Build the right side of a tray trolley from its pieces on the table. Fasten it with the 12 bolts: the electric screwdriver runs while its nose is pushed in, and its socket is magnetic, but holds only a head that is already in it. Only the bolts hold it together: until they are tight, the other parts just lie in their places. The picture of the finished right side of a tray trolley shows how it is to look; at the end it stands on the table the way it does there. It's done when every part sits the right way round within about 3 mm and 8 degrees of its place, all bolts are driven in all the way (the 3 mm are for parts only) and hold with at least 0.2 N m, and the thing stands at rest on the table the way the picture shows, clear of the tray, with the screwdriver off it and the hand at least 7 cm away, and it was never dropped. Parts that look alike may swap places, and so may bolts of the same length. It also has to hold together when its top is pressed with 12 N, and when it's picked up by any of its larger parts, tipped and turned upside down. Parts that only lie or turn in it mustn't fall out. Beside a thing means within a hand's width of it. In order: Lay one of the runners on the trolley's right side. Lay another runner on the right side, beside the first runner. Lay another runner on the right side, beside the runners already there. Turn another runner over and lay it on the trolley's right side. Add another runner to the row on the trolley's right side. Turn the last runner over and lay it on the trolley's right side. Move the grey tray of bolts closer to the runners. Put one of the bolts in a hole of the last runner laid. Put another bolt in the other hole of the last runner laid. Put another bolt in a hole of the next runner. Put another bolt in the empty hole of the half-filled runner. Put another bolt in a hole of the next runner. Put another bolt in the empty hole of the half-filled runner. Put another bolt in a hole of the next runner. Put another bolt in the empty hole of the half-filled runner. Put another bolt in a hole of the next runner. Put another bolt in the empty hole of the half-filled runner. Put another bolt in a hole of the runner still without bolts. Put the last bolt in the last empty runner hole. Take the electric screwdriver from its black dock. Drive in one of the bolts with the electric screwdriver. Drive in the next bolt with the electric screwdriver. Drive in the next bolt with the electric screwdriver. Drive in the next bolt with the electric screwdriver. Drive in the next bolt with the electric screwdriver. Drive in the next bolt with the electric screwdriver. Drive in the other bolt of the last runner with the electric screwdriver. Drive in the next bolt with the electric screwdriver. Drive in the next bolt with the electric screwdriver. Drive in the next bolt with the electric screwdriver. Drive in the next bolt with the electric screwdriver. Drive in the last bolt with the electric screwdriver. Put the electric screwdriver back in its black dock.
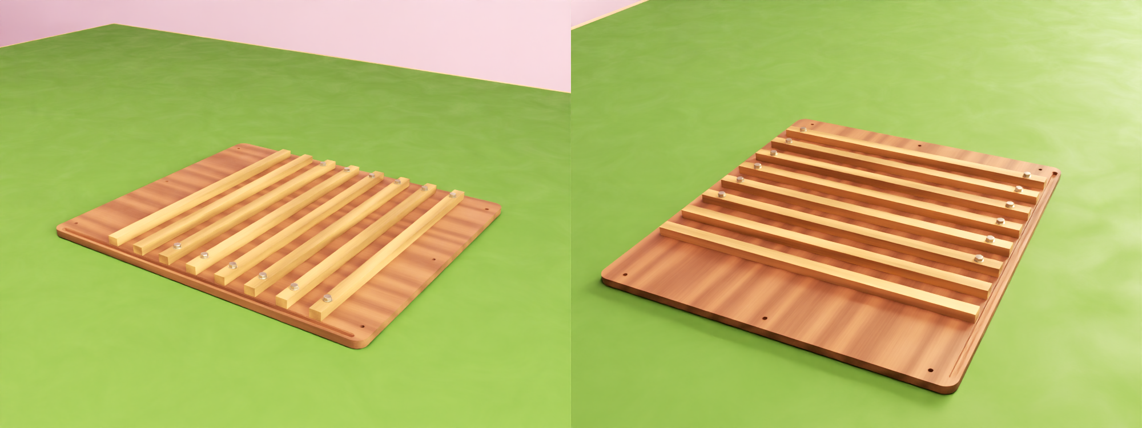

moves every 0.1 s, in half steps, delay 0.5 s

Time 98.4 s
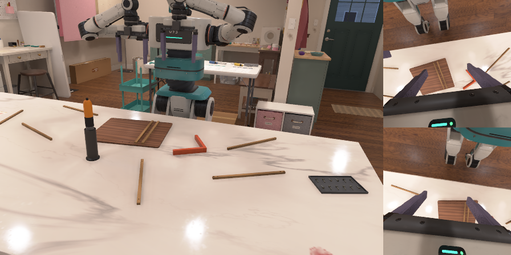C521 R430557615500600500595500470128e369522644 L488547576500600500595500469128e559503583

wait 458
B507500500
B520500500
B534500500
B546500500
B554500501
B558500501
B558500500
B553500500
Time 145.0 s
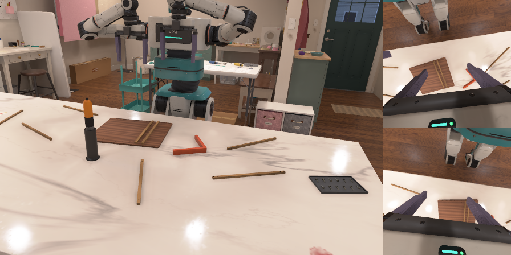C521 R429556612500600500595500470128e368522640 L487546574500600500595500469128e558503579

B544500500
B533500500
B519500500
hold
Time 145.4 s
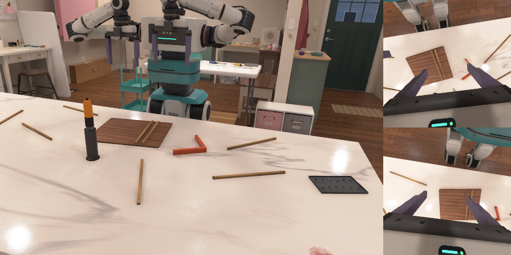C521 R422557590500600500595500470128e361522618 L480547551500600500595500469128e551503558

hold
hold
hold
hold
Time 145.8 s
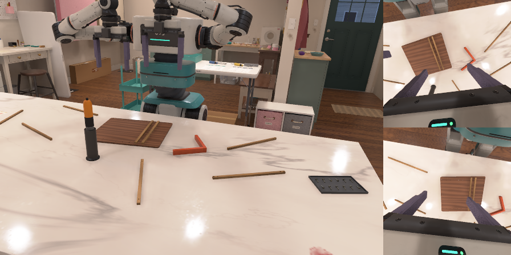C521 R416557570500600500595500470128e355522599 L474547532500600500595500469128e545503539

hold
hold
hold
hold
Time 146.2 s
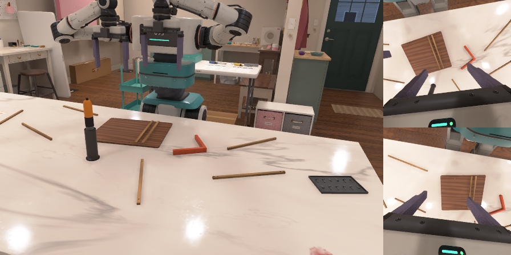C521 R415556570500600500595500470128e354522598 L474547531500600500595500469128e545503538

hold
hold
hold
hold
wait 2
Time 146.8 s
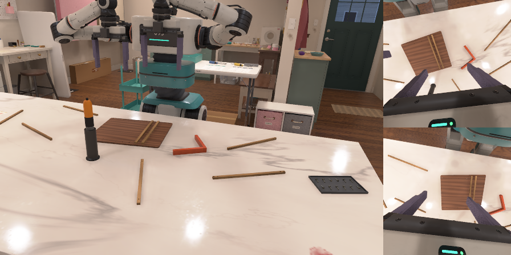C521 R415557569500600500595500470128e354522598 L474547531500600500595500469128e545503537

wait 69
L510508499500492500460e514496504
L532526495500472500460e539492512
L555542488500452500460
L572554484500440500460
L580564481500432500460
L584566480500430500460
L587566484500430500466e577530538
L587566485500430500500
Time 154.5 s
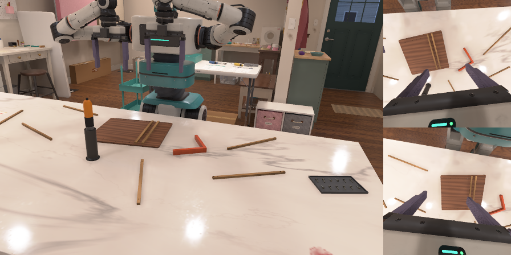C521 R415556569501600500595500470128e354522598 L480552530500600500599500489096e552503539

L585566484500428500500
L583566485500428500500
L581564485500430500500
L581560485500430500500
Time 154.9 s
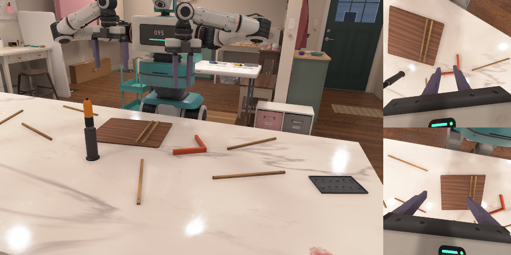C521 R415557569501600500595500470128e354522598 L496565526500600500594500534029e566509544

L581560485499430498500
L580562483499430498500
L582564483500430500500
L585566484500430500500
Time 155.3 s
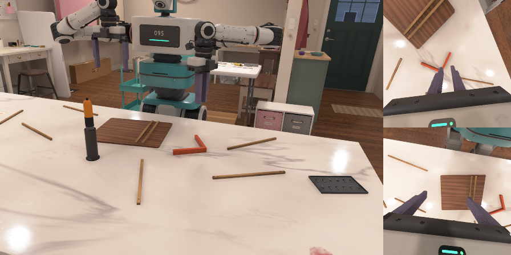C521 R415557569501600500595500470128e354522598 L515580523499600500562500578024e581516554

L585568486500430500500
L579568486500434500500
L563570488499446498500
L536572494499470498500
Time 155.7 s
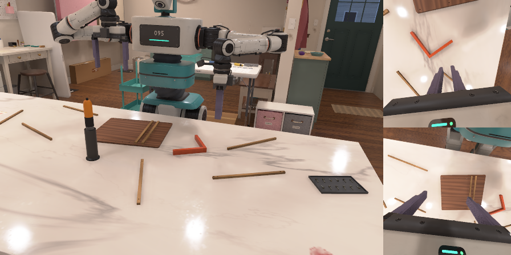C521 R415557569501600500595500470128e354522598 L532593519500600500513500599024e591522564

L515560496498490499500
L503536497498498501500
L498518501
L498512501
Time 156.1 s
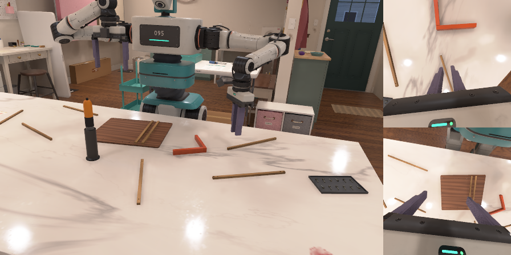C521 R415557569500600500595500470128e354522598 L550608516499600501462499592024e596525572

L498510501
hold
hold
hold
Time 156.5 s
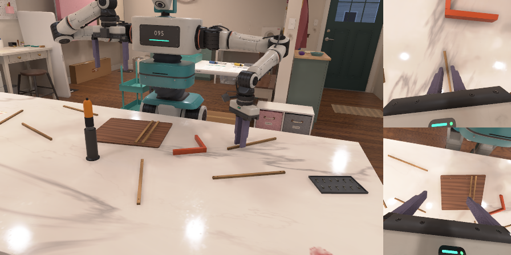C521 R415557569500600500595500470128e354522598 L554620515499600500453499588024e596527572

hold
hold
hold
hold
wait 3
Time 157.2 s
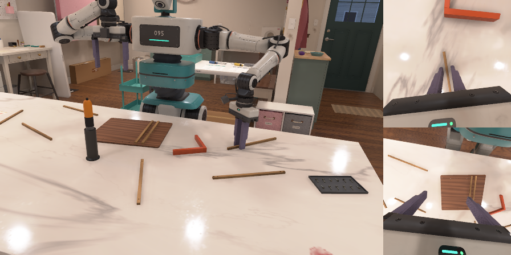C521 R415557569500600500595500470128e354522598 L553621515499600500454500589024e596527572

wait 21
L500500500500500500476
hold
hold
hold
R500500500500500500460
R511502487502498491460e497494503 L499482498
R528502467503496480460e495488505 L501456498
R545504446505496467500e497484505 L485436500502494501500e503492503
R557506430506494457500e500492500 L459430503508488506500
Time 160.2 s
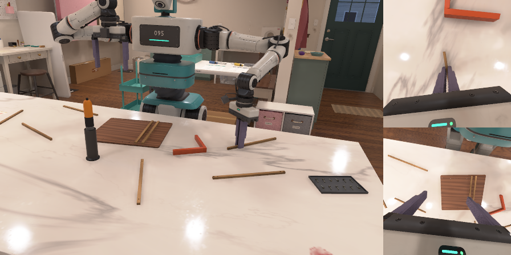C521 R415557569500600500595500470128e354522598 L553621515499600500454500589006e596527572

R562500418505494451460 L433436507515480510500e485504475
R563498415505492451460e522534475 L409444501518474513500
R563502415505492451460 L399460504521472515500e467504449
R565496415505494451476 L396460501520470517500
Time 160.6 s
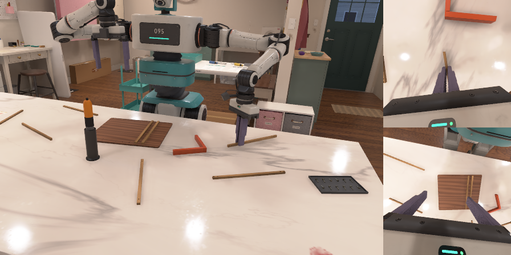C521 R418556566507600502595493471128e354521598 L553616515499600500454500589006e596523572

R556496428504494457500 L397462502520468517500
R546498441503496466500 L397466504519470517500e466494460
R531498462502498477500 L399464504520470517500
R515498485 L399460504520470517500
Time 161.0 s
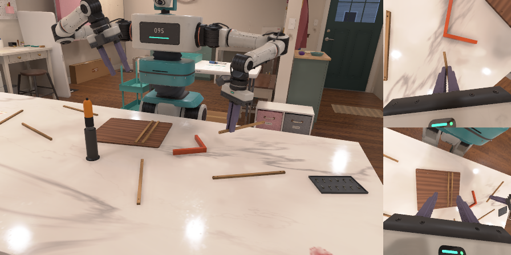C521 R433558547544589510588459475040e359526593 L537602516490599510440486579006e591525564

R503498497 L399460502519470517500
L396460501520470517500
L397462502520470517500e468496474
L397462502518470518500
